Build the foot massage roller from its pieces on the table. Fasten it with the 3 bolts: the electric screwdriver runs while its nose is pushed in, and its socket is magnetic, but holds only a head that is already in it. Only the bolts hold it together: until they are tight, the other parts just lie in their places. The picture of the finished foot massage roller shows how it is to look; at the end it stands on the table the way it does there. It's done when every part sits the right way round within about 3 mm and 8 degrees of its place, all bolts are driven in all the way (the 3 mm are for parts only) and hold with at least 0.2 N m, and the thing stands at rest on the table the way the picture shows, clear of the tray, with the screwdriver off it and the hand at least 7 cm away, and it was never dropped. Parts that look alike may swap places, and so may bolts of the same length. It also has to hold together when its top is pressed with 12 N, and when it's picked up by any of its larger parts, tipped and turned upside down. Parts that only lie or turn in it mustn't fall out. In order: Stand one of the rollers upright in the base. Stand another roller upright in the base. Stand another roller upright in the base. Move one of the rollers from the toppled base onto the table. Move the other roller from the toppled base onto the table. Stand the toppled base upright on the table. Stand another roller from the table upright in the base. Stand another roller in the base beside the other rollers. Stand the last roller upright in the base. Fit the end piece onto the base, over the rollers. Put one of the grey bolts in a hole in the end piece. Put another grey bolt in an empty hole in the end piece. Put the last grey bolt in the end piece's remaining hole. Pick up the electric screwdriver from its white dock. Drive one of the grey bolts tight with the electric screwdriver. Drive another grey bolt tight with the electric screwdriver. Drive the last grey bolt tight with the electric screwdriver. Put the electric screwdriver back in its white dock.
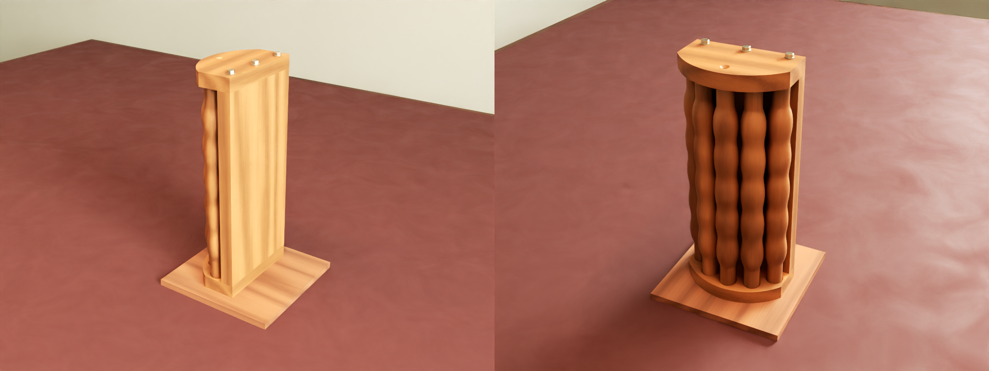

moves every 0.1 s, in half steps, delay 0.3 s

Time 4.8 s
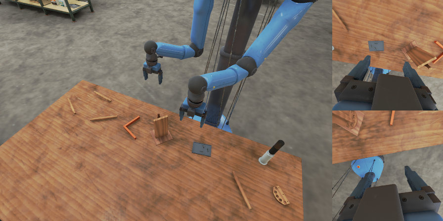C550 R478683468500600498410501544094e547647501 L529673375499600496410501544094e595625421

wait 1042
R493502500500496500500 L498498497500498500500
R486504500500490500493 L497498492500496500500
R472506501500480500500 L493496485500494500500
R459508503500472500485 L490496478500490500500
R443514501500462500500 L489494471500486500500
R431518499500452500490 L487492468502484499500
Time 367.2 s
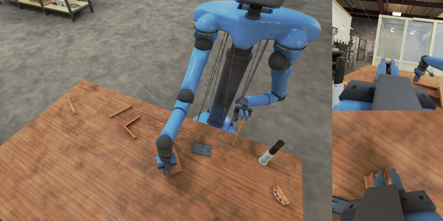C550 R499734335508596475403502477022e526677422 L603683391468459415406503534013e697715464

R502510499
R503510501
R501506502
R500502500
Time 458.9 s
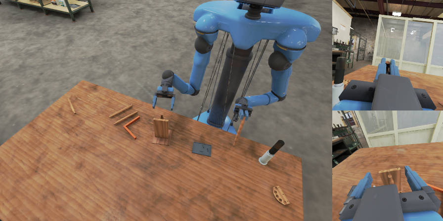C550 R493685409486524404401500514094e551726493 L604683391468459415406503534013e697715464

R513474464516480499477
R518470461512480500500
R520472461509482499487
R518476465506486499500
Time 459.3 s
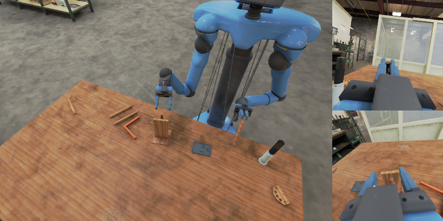C550 R494682404497535406400500504057e536723483 L604683391468459415406503534013e697715464

R515480472504488500497
R510486482
R506492491500496500500
R502496496
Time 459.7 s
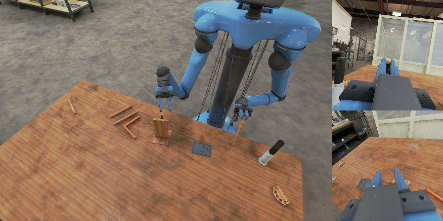C550 R498676396508541409400501491034e527718474 L604683391468459415406503534013e697715464

hold
hold
hold
hold
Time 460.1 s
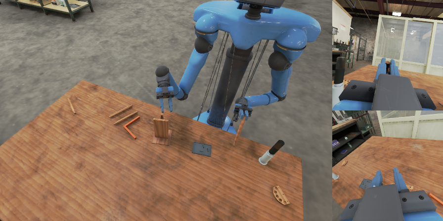C550 R499675394511542410401501488034e526717473 L604683391468459415406503534013e697715464

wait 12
R500498500
R500494500 L500494500
R500484500e500486500 L500484500e500484500
R500472500e503472501 L500474500e500470500
R501464502e504462502 L501464502e500460500
R501456502e501456502 L501456502e500454500
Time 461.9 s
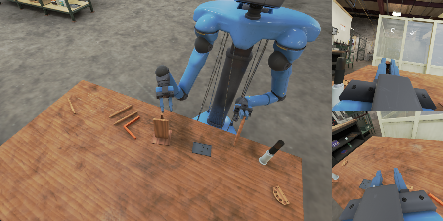C550 R499673394511541410401501488034e526716472 L603681391468459415406503534013e697714464

R500446500e501446502 L500446500e500446500
R500440500e503438501 L500440500e500436500
R500434500e505430504 L500434500e500426500
R500430500e510422508 L500430500e500414500
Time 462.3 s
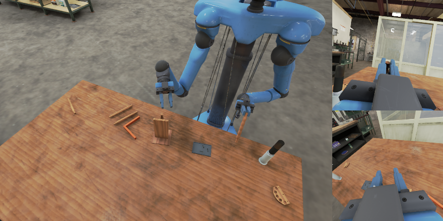C550 R499665394511541410401501488034e526709472 L604673391468459415406503534013e697707464

R500428500e517414513 L500428500e500404500
R500428500e523408518 L497430499e501392497
R500430500e531402523 L497432499e501384497
R499434498e537402529 L497436499e501376497
